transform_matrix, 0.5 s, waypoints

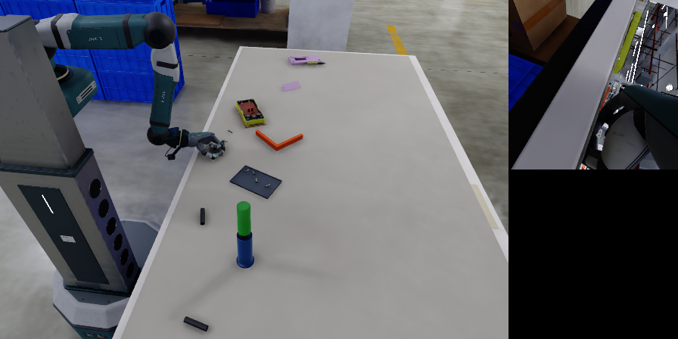R 157 -485 765, -37 -83 -41, 89 -44 8, 0, tips 17 37 105, 20 53 107, 7 44 64. Base. Camera -796 -724 1551, 74 10 -66, 13 -99 0
matrix: 0.248 0.893 -0.375 0.157 0.337 -0.442 -0.831 -0.485 -0.908 0.080 -0.411 0.765; gripper: 0.000; thumb: 0.017 0.037 0.105; index: 0.020 0.053 0.107; middle: 0.007 0.044 0.064
base: 0.000 0.000 0.000

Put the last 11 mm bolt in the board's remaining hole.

matrix: 0.337 0.868 -0.365 0.157 0.391 -0.482 -0.784 -0.484 -0.856 0.122 -0.502 0.787; thumb: 0.018 0.040 0.104; index: 0.020 0.050 0.106; middle: 0.007 0.045 0.064
